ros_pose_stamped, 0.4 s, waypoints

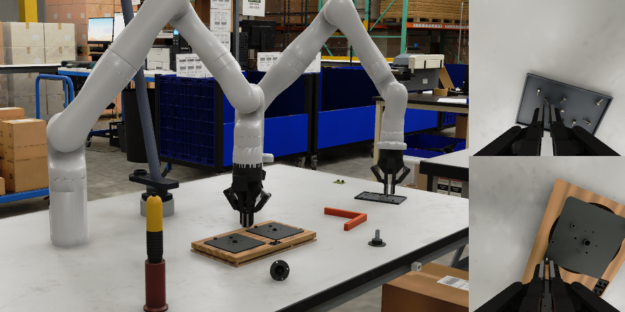R 362 7 821, 0 0 -100, 94 33 0, 5. L 389 650 800, 0 0 -100, -86 -52 0, 8. Camera 1469 -1156 1275, -69 70 -18, 71 71 1
right_pose: {position: {x: 0.3620, y: 0.0067, z: 0.8212}, orientation: {x: -0.578, y: -0.816, z: -0.001, w: 0.002}}
right_gripper: {position: 0.0052}
left_pose: {position: {x: 0.3889, y: 0.6503, z: 0.8004}, orientation: {x: -0.871, y: 0.491, z: -0.001, w: 0.000}}
left_gripper: {position: 0.0077}

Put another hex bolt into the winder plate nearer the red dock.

right_pose: {position: {x: 0.3630, y: 0.0076, z: 0.8218}, orientation: {x: -0.578, y: -0.816, z: -0.001, w: 0.002}}
right_gripper: {position: 0.0000}
left_pose: {position: {x: 0.3889, y: 0.6384, z: 0.7938}, orientation: {x: -0.920, y: 0.393, z: 0.000, w: 0.000}}
left_gripper: {position: 0.0000}
